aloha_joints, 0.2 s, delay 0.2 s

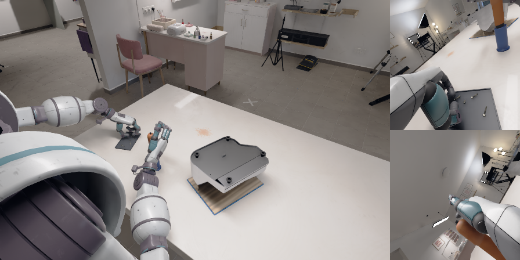R joints 16 7 -51 91 53 34 39, 558 223 225, 40 87 30, 82 -48 30, 0, tips 83 118 98, 33 101 130, 6 105 137. L joints 27 59 -35 80 98 -42 -51, 620 470 19, 3 -10 -99, -76 65 -9, 5, tips 24 -40 133, 27 -76 135, 9 -54 93. Torso joints 561. Base. Camera 16 -441 884, 63 46 -63, 58 -81 -1
[0.475, 1.036, -0.616, 1.397, 1.711, -0.739, -0.892, 0.04, 0.024, -0.040, 0.133, 0.027, -0.076, 0.135, 0.009, -0.054, 0.093, 0.286, 0.129, -0.886, 1.585, 0.917, 0.594, 0.689, 0.00, 0.083, 0.118, 0.098, 0.033, 0.101, 0.130, 0.006, 0.105, 0.137, 0.561, 0.000, 0.000, 0.000]

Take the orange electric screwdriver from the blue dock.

[0.475, 1.036, -0.616, 1.397, 1.712, -0.739, -0.892, 0.04, 0.024, -0.040, 0.133, 0.027, -0.076, 0.135, 0.009, -0.055, 0.093, 0.293, 0.080, -0.894, 1.545, 0.907, 0.597, 0.671, 0.00, 0.084, 0.118, 0.098, 0.033, 0.101, 0.130, 0.006, 0.105, 0.137, 0.561, 0.000, 0.000, 0.000]
